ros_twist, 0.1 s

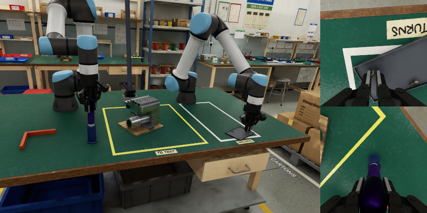R 512 -277 181, 0 0 -100, 71 -71 0, 34. L 597 547 35, 0 0 -100, -6 -100 0, 8. Camera 1445 -292 544, -88 32 -36, 32 95 7

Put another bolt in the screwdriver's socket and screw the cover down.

right_twist: {linear: {x: 0.000, y: 0.001, z: 0.000}, angular: {x: 0.00, y: 0.00, z: 0.00}}
right_gripper: {position: 0.001}
left_twist: {linear: {x: -0.012, y: -0.027, z: -0.017}, angular: {x: 0.00, y: 0.00, z: 0.00}}
left_gripper: {position: 0.013}
